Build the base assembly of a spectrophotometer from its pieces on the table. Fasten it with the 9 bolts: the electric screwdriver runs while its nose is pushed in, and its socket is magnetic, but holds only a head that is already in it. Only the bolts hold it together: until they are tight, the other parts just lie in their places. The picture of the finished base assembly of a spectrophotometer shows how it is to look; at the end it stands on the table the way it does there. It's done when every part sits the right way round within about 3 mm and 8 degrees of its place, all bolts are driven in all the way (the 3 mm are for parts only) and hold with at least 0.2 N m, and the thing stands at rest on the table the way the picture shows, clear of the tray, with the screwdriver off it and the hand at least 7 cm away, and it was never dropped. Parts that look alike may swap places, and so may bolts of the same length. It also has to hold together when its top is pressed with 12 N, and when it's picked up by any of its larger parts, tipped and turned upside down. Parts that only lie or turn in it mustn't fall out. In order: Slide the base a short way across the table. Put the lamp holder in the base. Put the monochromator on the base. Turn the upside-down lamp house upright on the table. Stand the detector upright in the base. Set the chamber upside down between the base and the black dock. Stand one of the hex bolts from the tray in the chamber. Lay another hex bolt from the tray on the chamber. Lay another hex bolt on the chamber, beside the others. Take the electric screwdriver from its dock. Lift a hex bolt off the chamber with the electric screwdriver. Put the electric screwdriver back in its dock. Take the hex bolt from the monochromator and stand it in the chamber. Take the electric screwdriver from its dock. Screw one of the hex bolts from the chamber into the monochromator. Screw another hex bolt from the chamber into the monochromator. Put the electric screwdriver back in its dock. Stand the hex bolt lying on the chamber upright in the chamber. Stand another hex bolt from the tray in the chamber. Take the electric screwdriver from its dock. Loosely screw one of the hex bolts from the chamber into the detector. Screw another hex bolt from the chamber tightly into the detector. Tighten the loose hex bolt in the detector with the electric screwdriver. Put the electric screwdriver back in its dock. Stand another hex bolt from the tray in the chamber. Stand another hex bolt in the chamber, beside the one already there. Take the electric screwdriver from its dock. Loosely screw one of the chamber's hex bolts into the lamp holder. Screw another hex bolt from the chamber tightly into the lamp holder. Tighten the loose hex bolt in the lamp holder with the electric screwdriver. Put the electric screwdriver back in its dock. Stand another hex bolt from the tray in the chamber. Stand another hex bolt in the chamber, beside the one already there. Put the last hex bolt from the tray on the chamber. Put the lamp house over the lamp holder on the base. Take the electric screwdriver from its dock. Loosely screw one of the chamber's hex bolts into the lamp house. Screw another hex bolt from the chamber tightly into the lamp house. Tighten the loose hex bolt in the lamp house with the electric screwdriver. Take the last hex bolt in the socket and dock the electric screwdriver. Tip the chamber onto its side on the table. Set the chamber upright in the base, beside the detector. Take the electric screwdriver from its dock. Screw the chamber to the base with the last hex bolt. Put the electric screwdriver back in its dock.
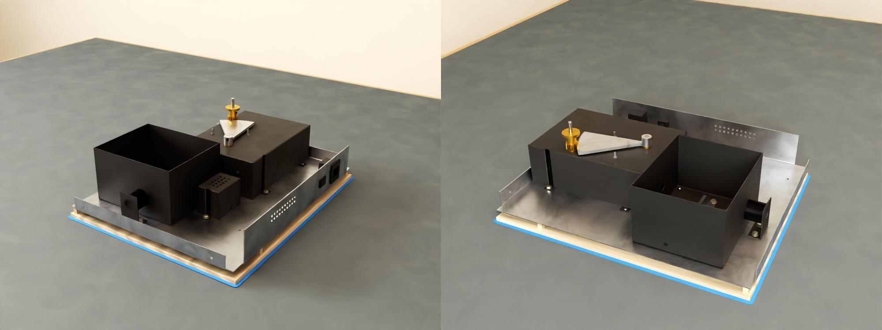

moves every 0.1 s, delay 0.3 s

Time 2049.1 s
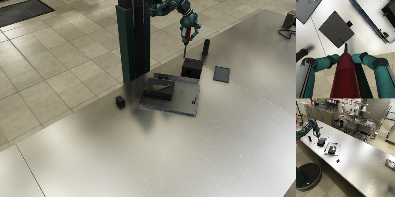C544 R557675558501600501400500502028t500478652i520512651m481511652e513650609

Rt501525487i462491477m534491480
Rt501525487i462491477m534491480
Rt501525487i462491477m534491480
Rt501525487i462491478m534491480
Rt501525487i462491478m534491480
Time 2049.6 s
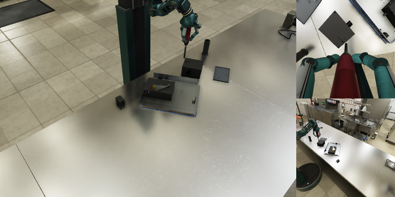C544 R557675558500600501400500502028t500478652i520512651m481511652e513650609

Rt501525487i462491477m534491480
Rt501525487i462491477m534491480
Rt501525487i462491477m534491480
Rt501525487i462491478m534491480
Rt501525487i462491478m534491480
Rt501525487i462491477m534491480
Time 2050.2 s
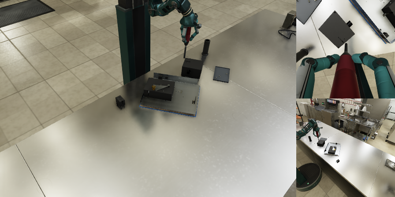C544 R557675558500600501400500502028t500478652i520512652m481511652e513650609

Rt501525487i462491477m534491480
Rt501525487i462491477m534491480
Rt501525487i462491478m534491480
Rt501525487i462491478m534491480
Rt501525487i462491477m534491480
Rt501525487i462491477m534491480
Rt501525487i462491477m534491480
Rt501525487i462491477m534491480
Rt501525487i462491477m534491480
Rt501525487i462491477m534491480
Rt501525487i462491477m534491480
Rt501525487i462491477m534491480
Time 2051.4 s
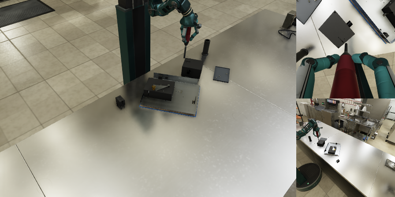C544 R557675558500600501400500502028t500478652i520512651m481511652e513650609

Rt501525487i462491477m534491480
Rt501525487i462491477m534491480
Rt501525487i462491477m534491480
Rt501525487i462491477m534491480
Rt501525487i462491477m534491480
Rt501525487i462491477m534491480
Rt501525487i462491477m534491480
Rt501525487i462491477m534491480
Rt501525487i462491477m534491480
Rt501525487i462491477m534491480
Rt501525487i462491477m534491480
Rt501525487i462491477m534491480
Rt501525487i462491477m534491480
Rt501525487i462491477m534491480
Rt501525487i462491477m534491480
Rt501525487i462491477m534491480
Rt501525487i462491477m534491480
Rt501525487i462491477m534491480
Rt501525487i462491477m534491480
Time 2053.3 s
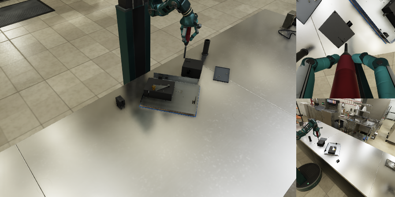C544 R557675558500600501400500502028t500478652i520512651m481511652e513650609

Rt501525487i462491477m534491480
Rt501525487i462491477m534491480
Rt501525487i462491477m534491480
Rt501525487i462491477m534491480
Rt501525487i462491477m534491480
Rt501525487i462491477m534491480
Rt501525487i462491477m534491480
Rt501525487i462491477m534491480
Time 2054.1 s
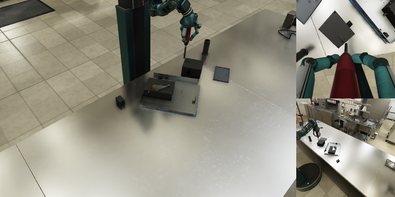C544 R557675558500600501400500502028t500478652i520512651m481511652e513650609

Rt501525487i462491477m534491480
Rt501525487i462491477m534491480
Rt501525487i462491477m534491480
Rt501525487i462491477m534491480
Rt501525487i462491477m534491480
Rt501525487i462491477m534491480
Rt501525487i462491477m534491480
Rt501525487i462491477m534491480
Rt501525487i462491477m534491480
Rt501525487i462491477m534491480
Rt501525487i462491477m534491480
Rt501525487i462491477m534491480
Rt501525487i462491477m534491480
Rt501525486i462491477m534491480
Rt501525486i462491477m534491480
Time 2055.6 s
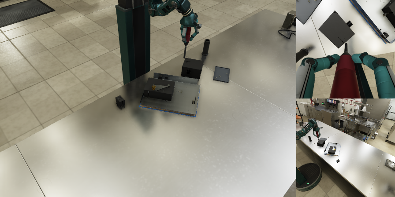C544 R557675558500600501400500502028t500478652i520512651m481511652e513650609

Rt501525487i462491477m534491480
Rt501525487i462491477m534491480
Rt501525487i462491477m534491480
Rt501525487i462491477m534491480
Rt501525487i462491477m534491480
Rt501525486i462491477m534491480
Rt501525486i462491477m534491480
Rt501525487i462491477m533491480
Rt501525487i462491477m533491480
Rt501525487i462491477m533491480
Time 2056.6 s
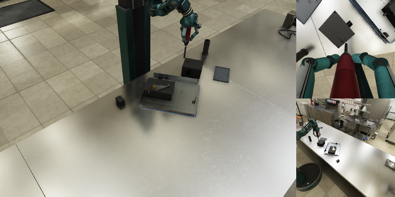C544 R557675558500600501400500502028t500478652i520512651m481511652e513650609

Rt501525487i462491477m533491480
R499498497500502500500t501525487i462491477m533491480
R498497489500506500500t501525487i462491477m533491480
R498497479500510500500t501525486i462491477m533491480
R497496470500514500500t501525486i462491477m533491480
